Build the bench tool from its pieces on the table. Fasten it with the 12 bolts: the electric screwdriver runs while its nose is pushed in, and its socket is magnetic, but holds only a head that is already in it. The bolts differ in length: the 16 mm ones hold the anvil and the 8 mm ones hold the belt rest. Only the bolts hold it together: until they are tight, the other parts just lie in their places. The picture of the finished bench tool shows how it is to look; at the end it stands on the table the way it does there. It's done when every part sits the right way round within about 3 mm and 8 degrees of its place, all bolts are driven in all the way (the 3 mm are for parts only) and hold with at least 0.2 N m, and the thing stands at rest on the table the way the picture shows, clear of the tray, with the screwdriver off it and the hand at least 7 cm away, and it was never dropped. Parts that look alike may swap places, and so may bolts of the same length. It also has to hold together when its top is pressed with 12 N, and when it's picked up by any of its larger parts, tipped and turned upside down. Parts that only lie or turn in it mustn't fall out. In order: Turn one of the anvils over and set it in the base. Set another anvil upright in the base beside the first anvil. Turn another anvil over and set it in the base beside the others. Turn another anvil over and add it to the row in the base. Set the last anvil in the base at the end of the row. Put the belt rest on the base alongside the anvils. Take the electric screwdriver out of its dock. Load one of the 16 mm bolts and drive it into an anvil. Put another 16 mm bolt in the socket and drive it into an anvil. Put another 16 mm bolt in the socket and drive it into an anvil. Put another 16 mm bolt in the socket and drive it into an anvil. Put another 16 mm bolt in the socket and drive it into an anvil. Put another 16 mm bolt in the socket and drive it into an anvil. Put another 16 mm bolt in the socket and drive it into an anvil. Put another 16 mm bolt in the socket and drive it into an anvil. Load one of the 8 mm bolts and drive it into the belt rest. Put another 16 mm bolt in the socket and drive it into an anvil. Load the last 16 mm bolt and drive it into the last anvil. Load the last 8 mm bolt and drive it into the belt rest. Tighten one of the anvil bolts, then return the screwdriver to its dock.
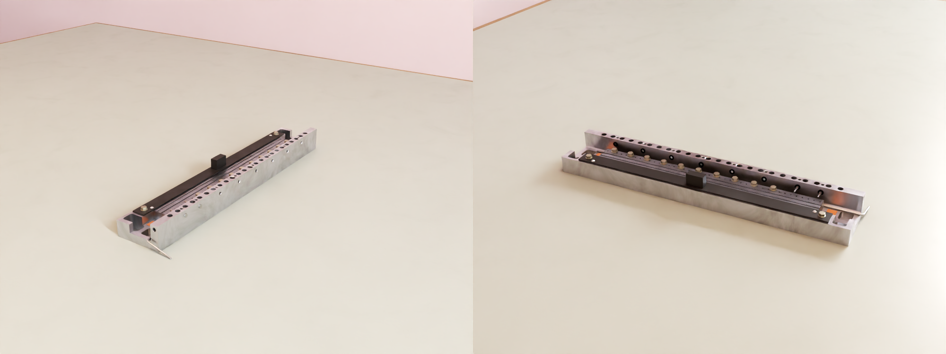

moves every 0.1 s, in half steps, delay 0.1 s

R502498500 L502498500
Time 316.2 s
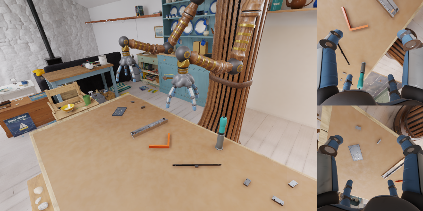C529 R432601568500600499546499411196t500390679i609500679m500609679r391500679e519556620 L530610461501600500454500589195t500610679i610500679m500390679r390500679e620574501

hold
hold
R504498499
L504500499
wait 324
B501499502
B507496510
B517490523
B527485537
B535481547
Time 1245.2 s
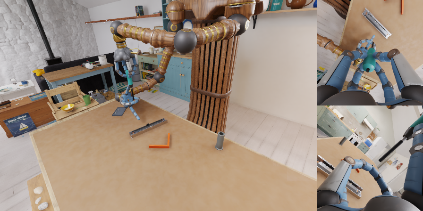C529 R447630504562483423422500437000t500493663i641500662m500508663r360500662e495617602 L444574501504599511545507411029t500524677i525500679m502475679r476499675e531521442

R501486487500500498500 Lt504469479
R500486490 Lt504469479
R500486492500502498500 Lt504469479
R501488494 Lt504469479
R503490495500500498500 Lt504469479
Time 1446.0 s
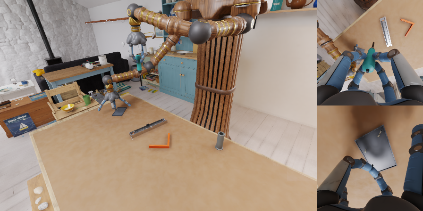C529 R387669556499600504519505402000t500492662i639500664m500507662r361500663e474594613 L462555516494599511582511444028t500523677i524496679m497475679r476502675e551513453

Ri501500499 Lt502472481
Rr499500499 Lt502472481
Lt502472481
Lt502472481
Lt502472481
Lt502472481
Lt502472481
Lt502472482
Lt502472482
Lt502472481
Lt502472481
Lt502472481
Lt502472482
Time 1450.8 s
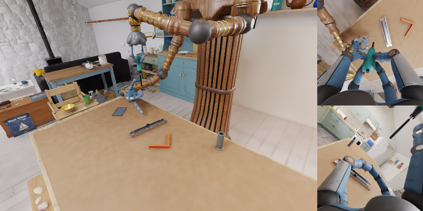C529 R453632528562485423422499437000t500492662i640500662m500507662r360500662e503614615 L462555516494599511582511444028t500522677i524496679m497475679r476502675e551513453

R539490455 Lt502472482
R530492467 Lt502472482
R524496477 Lt502472482
R516496488 Lt502472482
Lt502472482
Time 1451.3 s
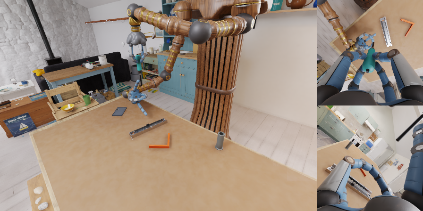C529 R461630518562483424422500437000t500492662i640500662m500507662r360500662e511617612 L462555516494599511582511444028t500522677i524496679m497475679r476502675e551513453

Lt502472482
R502498500 Lt502472482
Lt502472482
Lt502472482i459502471
Lt502472482
Lt502472482
Lt502472482
Lt502472482
Lt502472482
Lt502472482
Lt502472482
Lt502472482
Lt502472482
Lt502472482
Lt502472482
Lt502472482
L504508501t502472482i459503471
L506524501500498500500t502472482
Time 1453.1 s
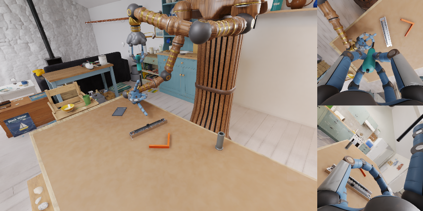C529 R461630518562483423422500437000t500492662i640500662m500507662r360500662e512618611 L462555516494599511582511444028t500522677i524496679m497475679r476502675e551513453

L506540499500496500500t502472482
L504548499500494500500t502472482
L504550499t502472482i459502471
L504546499500496502500t502472482e505526497
L506538501500496502500t502472482
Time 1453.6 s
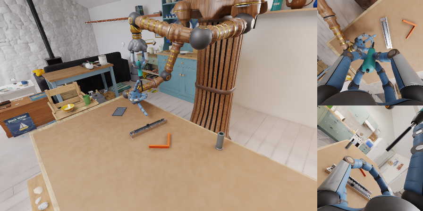C529 R461630518562483423422500437000t500492662i640500662m500507662r360500662e512618611 L462566516494599511584511447028t500523677i524496679m497475679r476502675e552521453

L504528501t502472482
L504518501500498500500t502472482
L504510501t502472482
L504504501t502472482
Lt502472482
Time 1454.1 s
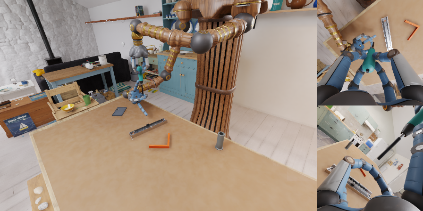C529 R461630518562483423422500437000t500492662i640500662m500507662r360500662e512617611 L463574516494599511585511449028t500523677i524496679m497475679r476502675e553525452

Lt502472482
Lt502472482
Lt502472482
Lt502472482
Lt502472482
Lt502472482
Lt502472482
Lt502472482
Lt502472482
Lt502472482
Lt502472482
Lt502472482
Lt502472482
Lt502472482
Lt502472482
Lt502472482
Lt502472482
Lt502472482
Lt502472482
Lt502472482
Lt502472482
Lt502472482
Lt503472482
Lt503472482
Lt503472482
Lt503472482
Lt503472482
Lt503472482
Lt503472482
Lt503472482
Lt503472482
R504496499 Lt503472482
R505492495 Lt503472482
R506488491 Lt503472482
R508486488 Lt503472482
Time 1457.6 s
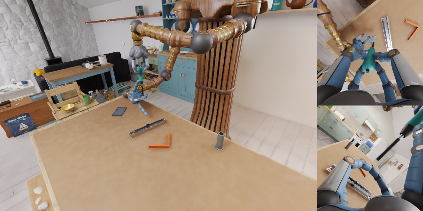C529 R461630518562483423422500437000t500492662i640500662m500507662r360500662e512617611 L463575516494599511585511449028t500523677i524496679m497475679r476502675e553525452

R508486490 Lt503472482
R505488495498500502500 Lt503472482
R503490497 Lt503472482
R503488497 Lt503472482
R504490499 Lt503472482
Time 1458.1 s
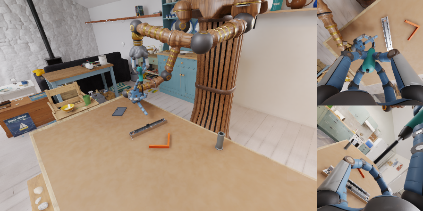C529 R462627515562483424422499437000t500492662i640500662m500507662r360500662e512617611 L463575516494599511585511449028t500523677i524496679m497475679r476502675e553525452

R504490499 Lt503472482
R504490499 Lt503472482
R504492501 Lt503472482
R502492502 Lt503472482
R502492502t500501500 Lt503472482
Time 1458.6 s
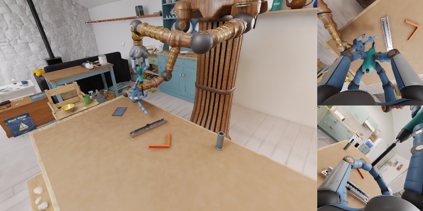C529 R463625515562483424422499437000t500492662i640500662m500507663r360500662e513617611 L463575516494599511585511449028t500523677i524496679m497475679r476502675e553525452

R502492500 Lt503472482
Lt503472482
Lt503473482
Lt503473482
Lt503472482
Lt503472482i458502470
Lt503473482
R504502501 Lt503473482
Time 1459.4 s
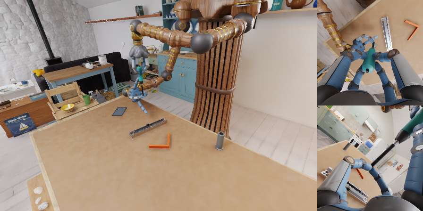C529 R462624515562483424422499437000t500492663i640500662m500508663r360500662e513617611 L463574516494599511585511449028t500522677i524496679m497475679r476502675e553525452

R504506501 Lt503473482
R504508501 Lt503472482
R502506502 Lt503472482
Lt503473482
Lt503473482
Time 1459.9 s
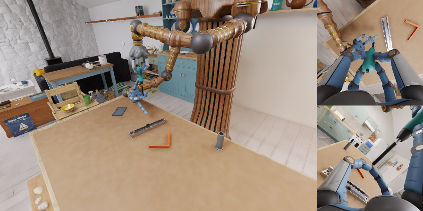C529 R462626515562483424422499437000t500492663i640500662m500508663r360500662e513617611 L463575516494599511585511449028t500523677i524496679m497475679r476502675e553525452

R504498499 Lt503473482
Lt503472482
Lt503473482
Lt503473482
Lt503473482
Lt503473482
Lt503473482
Lt503473482r543497466
Lt503473482
Lt503473482
Lt503473482
Lt503473482
Lt503473482
Lt503473482
Lt503473482
Lt503473482
Lt503473482
Lt503473482
Lt503473482
Lt503473482
Lt503473482
Lt503473483
Lt503473483
Lt503473482
Lt503473482
Lt503473482
Lt503473482
Lt503473482
Lt503473482
Lt503473482
Lt503473482
Lt503473482
Lt503473482
Lt503473482
Lt503473482
Lt503473482
Rm500499500 Lt503473482i458502469
Rt500499500m500501500 Lt503473482
Rt500498500 Lt503473482
Rt500497500m500503500 Lt503473482
Rt500497500m500503500 Lt503473482
Ri502500499m500503500r498500499 Lt503473482
Ri504500497r496500497 Lt503473482
